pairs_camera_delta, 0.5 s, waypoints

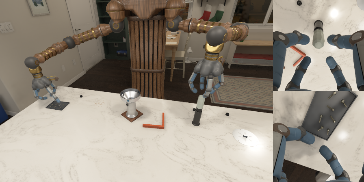R -677 51 1111, 6 84 53, -54 48 -69, 21, tips 0 -24 163, 145 0 158, 0 17 163, -146 0 157. L 363 -3 783, 5 85 53, 98 6 -18, 61, tips 0 40 179, 40 0 179, 0 -40 179, -40 0 179. Base. Camera 1434, -5 -85 -53

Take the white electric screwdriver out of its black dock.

R: position x=+0 y=+12 z=+6 rotation rx=-0.1 ry=-0.5 rz=+0.5 grip=-14 thumb thumb_x=+0 thumb_y=+9 thumb_z=-2 index index_x=-1 index_y=+0 index_z=+1 middle middle_x=+0 middle_y=-7 middle_z=-4 ring ring_x=+4 ring_y=+0 ring_z=+3 | L: position x=+1 y=+1 z=+0 rotation rx=+0.1 ry=-0.3 rz=-0.1 grip=+1 thumb thumb_x=+0 thumb_y=+0 thumb_z=+0 index index_x=+1 index_y=+0 index_z=+0 middle middle_x=+0 middle_y=-1 middle_z=+0 ring ring_x=-1 ring_y=+0 ring_z=+0 | base forward=+0 left=+0 turn_left=+0.0
